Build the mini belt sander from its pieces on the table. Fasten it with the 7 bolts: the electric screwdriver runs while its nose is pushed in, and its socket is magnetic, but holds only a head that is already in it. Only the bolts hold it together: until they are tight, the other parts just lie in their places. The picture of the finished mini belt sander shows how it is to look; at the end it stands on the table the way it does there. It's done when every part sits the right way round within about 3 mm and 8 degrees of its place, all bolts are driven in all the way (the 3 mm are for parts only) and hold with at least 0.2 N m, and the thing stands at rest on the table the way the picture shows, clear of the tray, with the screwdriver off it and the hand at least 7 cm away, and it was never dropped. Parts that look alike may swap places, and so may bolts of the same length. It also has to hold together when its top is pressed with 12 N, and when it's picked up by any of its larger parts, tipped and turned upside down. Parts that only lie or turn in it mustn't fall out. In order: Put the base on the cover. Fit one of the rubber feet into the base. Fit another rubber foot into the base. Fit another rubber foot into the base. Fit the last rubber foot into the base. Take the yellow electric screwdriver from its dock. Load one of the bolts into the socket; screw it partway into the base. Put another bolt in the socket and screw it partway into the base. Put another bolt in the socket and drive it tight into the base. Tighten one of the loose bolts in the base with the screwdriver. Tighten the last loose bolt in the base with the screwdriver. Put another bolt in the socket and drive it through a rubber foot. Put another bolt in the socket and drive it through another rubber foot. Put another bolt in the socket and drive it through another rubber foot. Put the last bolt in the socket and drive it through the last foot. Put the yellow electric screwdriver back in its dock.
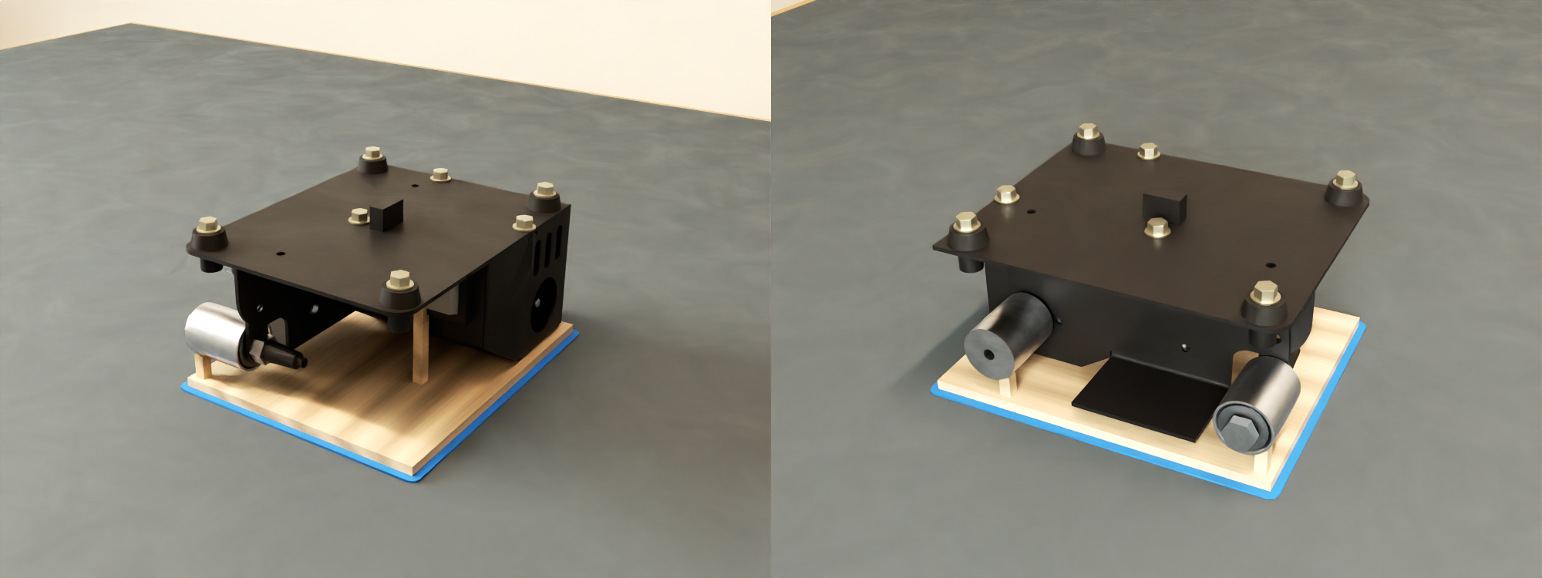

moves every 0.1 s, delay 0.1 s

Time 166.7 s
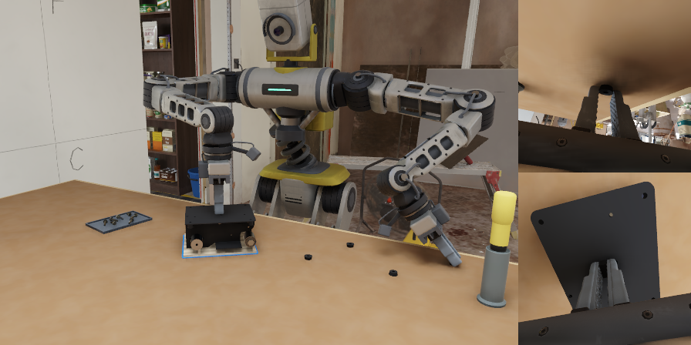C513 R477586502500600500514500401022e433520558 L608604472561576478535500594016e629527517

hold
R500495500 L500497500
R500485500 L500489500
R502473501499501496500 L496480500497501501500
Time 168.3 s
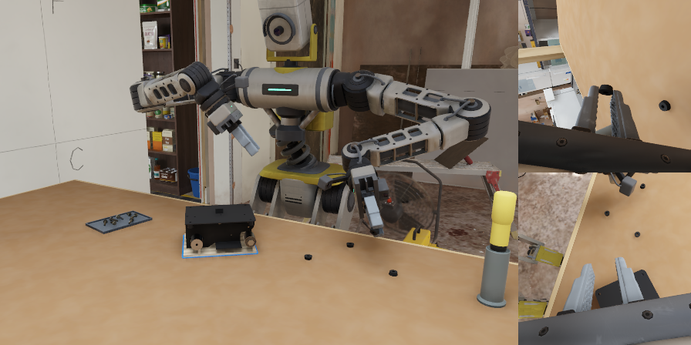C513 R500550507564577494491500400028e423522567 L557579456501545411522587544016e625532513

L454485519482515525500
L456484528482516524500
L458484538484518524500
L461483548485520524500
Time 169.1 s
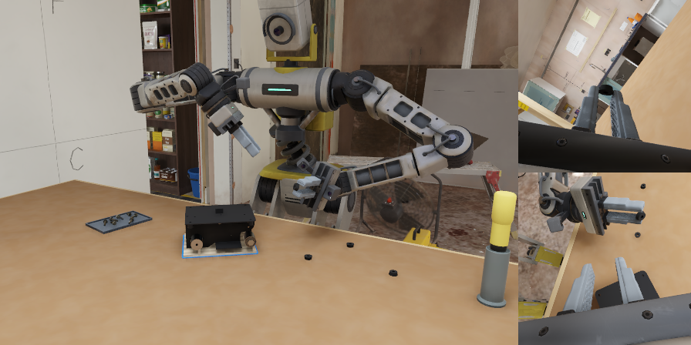C513 R500551507564577494491500400028e423522567 L521565488443478421461592504016e617549513

L472478532492517513500e483511494
L473481514494511508500
L479485505497505504500
L487491502
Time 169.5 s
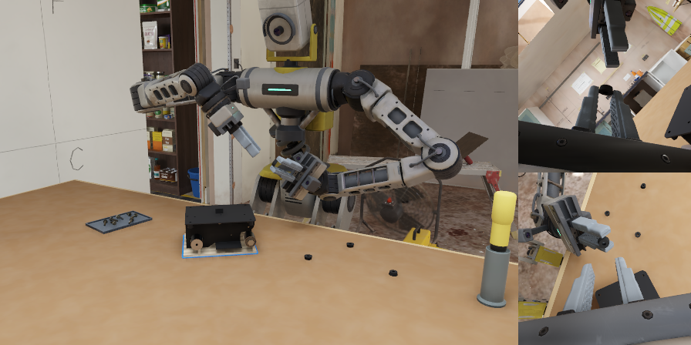C513 R500551507564577494491500400028e423522567 L509556504433457440443582505016e610556512

L494495500
hold
hold
hold
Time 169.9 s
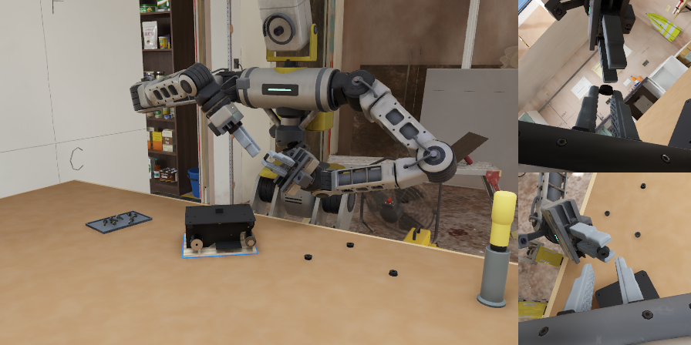C513 R500551507564577494491500400028e423522567 L506553505432456441442582505016e607557511

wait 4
R504502499499501500500
R509505498
R511507498499501500500
R508506499
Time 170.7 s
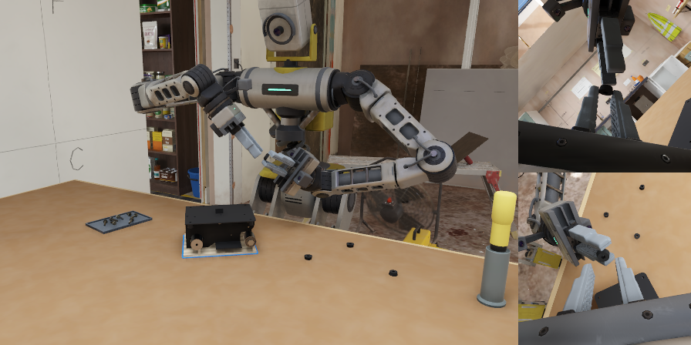C513 R502552507564577493490499400028e423523567 L506553505432456441442582505016e607557511

R505504500
R503502500
hold
hold
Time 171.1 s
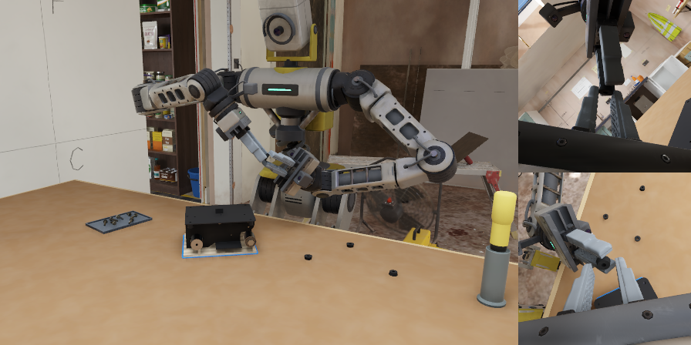C513 R504554506563577492489499401028e424523566 L506553504432456441442582505016e607557511

R500500500500500500485
hold
hold
R500500500500500500495
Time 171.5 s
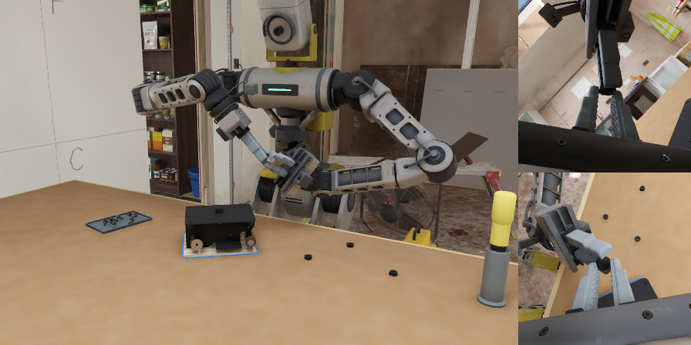C513 R504554506563577492489499401016e424523566 L506553504432456441442582505016e607557511

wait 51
L500500500500500500514
L500500500500500500511
hold
hold
hold
hold
R499499500 L501501500
R491498499499499502500 L507506499500500497500
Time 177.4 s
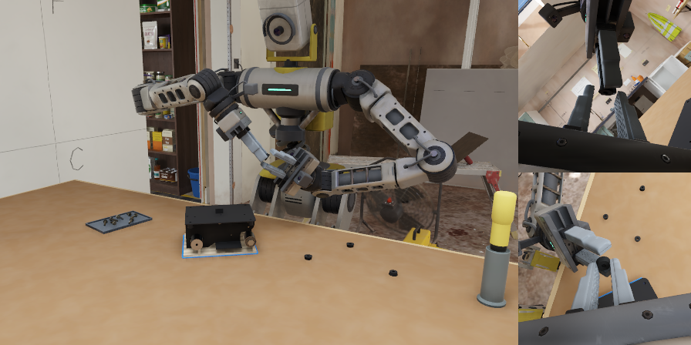C513 R504554506563577492489499401016e424523566 L506553504432456441442582505027e607557511

R480497496498498506500 L514512497501498494500
R468505489495495514500 L513516490502496484500
R459516482493491522500 L509519480503494473500
R457523478492488528500 L505520469503495467500
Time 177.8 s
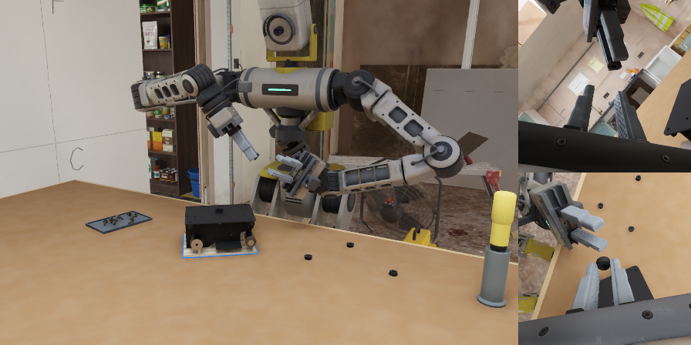C513 R496554504555583491494494400016e424520566 L510558502429465439453588505027e613553512

R458526477492486532500 L502520461503496464500
R459526477495485533500e520482484 L502518459502498464500
R460525477497485532500 L504517460503501466500
R464525479498486528500 L506516463504502467500
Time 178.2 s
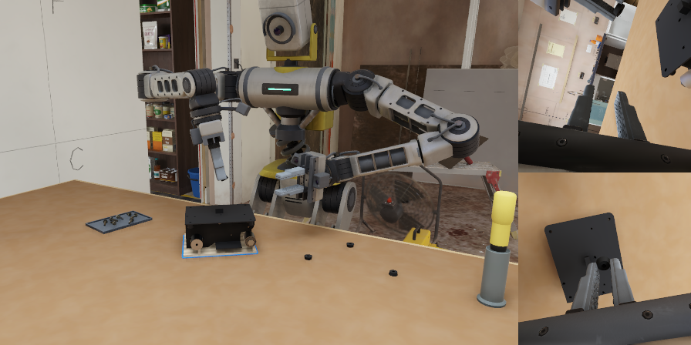C513 R477565495516598490519487403016e430514561 L512566487426506434503600506027e619539511

R468527482499489524500 L507515469504504469500
R473526484500491519500 L509513477504506470500
R484524490500494512500 L512513488505508469500
R493521495500497506500 L515513499506510468500
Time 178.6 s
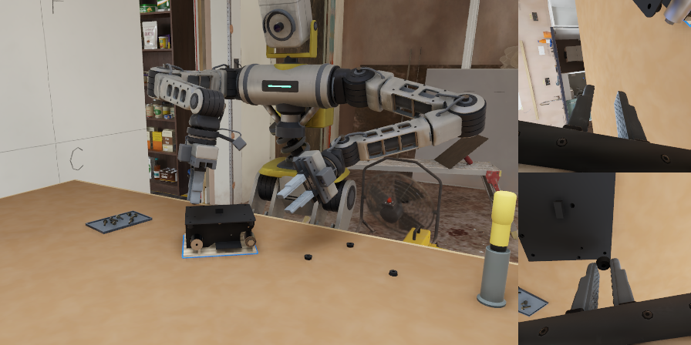C513 R463576486482598489539497408016e438513555 L515572473434543439549587509027e620527508

R497516498 L519513512507513467500
R499511500 L524514524509515467500
R501506500 L528514534510517468500
R501502500 L530513539511518469500
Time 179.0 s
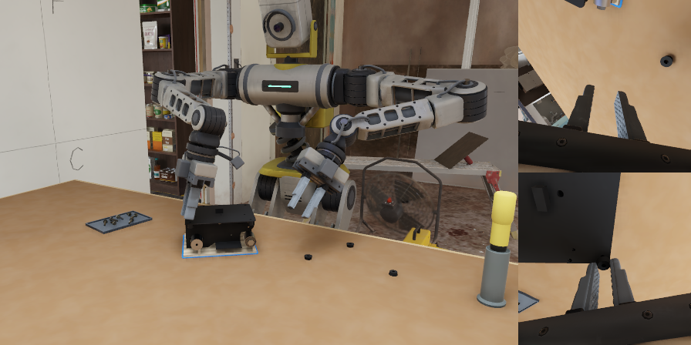C513 R461583485477597489542499409016e440517554 L523577477454577456585553503027e619520506

L531512539513519471500
L531512536515520472500
L531512530517521473500
L529511524519522475500
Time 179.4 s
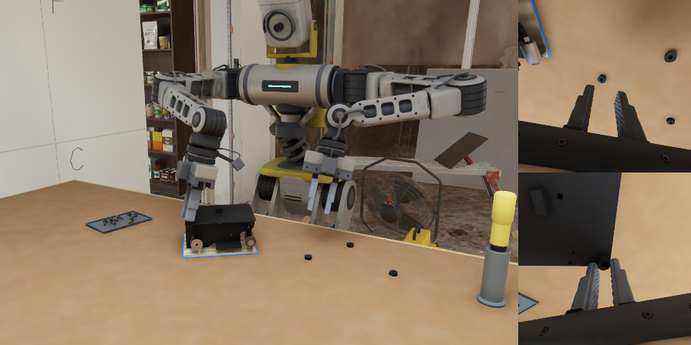C513 R461584485477597489542499409016e440517554 L536582493483597481597514482027e616517504

L526511515521522477500
L522511506522521478500
L520512502524521480500
L519512500525520482500e470505485
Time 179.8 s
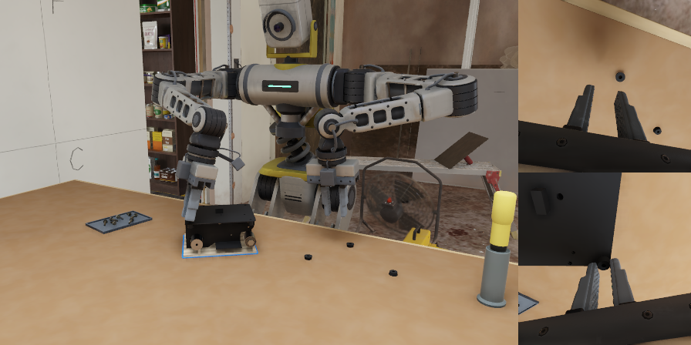C513 R461584485477597489542499409016e440517554 L547587499517598511587491452027e608517499

L518513500526519485500
L515515499524516488500
L511518500517511492500
L506518500509506496500
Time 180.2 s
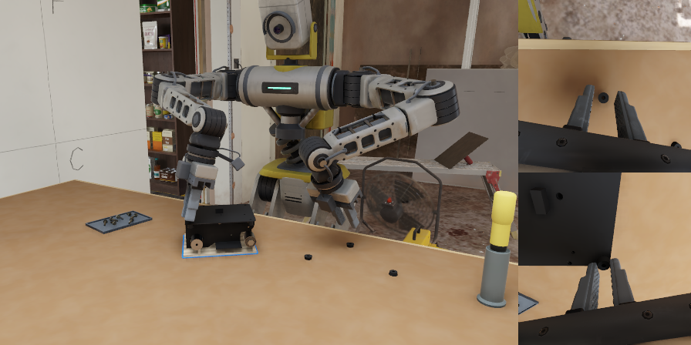C513 R461584485477597488542499409016e440517554 L555593499545581538568496427027e596521493

L503515500
L501512500
L500507500
hold
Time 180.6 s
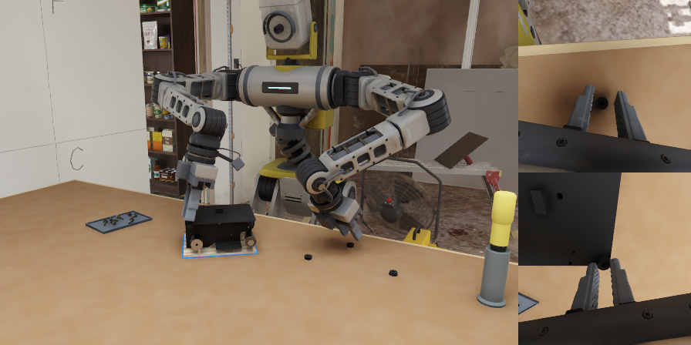C513 R461584485477597489542499409016e440517554 L557599499550576542564500423027e592525492

hold
hold
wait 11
R500501500
R499503501
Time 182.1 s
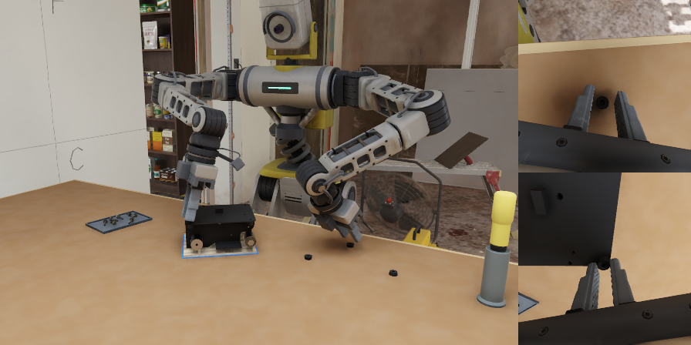C513 R461584485477597489542499409016e440517554 L557600499550576541564500423027e592526492

R499504501
hold
R500501500
hold
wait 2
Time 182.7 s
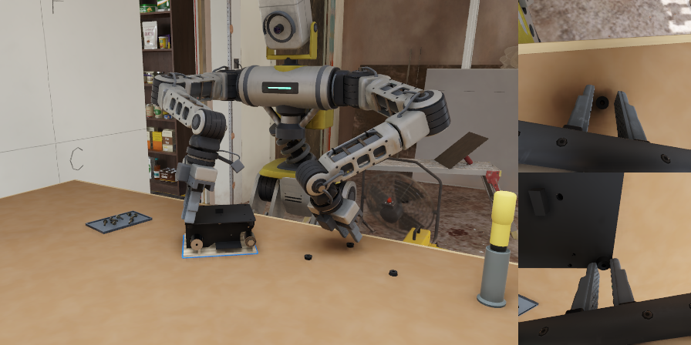C513 R461585485477597489542499409016e440518554 L557600499550576541564500423027e592526492

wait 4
L500502500
L500506499
L500509499
L500508500
L500505500
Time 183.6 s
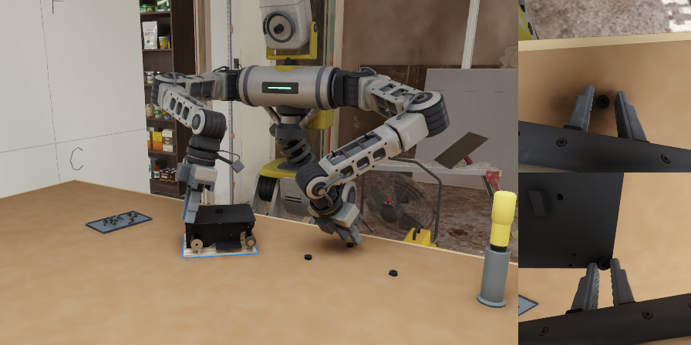C513 R461585485477597489542499409016e440518554 L557602499550576541564500423027e591527492

L500503500
hold
hold
L500500500500500500485
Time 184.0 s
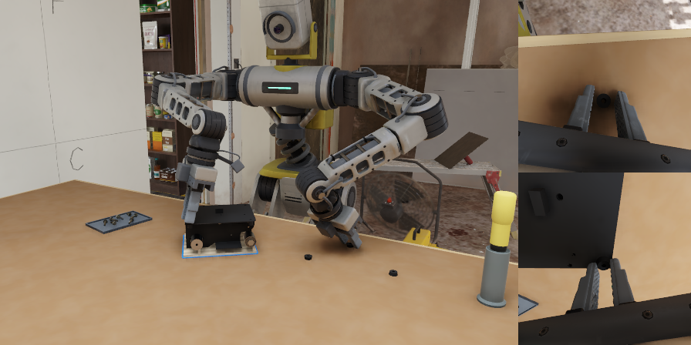C513 R461585485477597489542499409016e440518554 L557604499550576541564500423027e591528492

hold
hold
hold
hold
L500500500500500500495
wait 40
R500500500500500500515
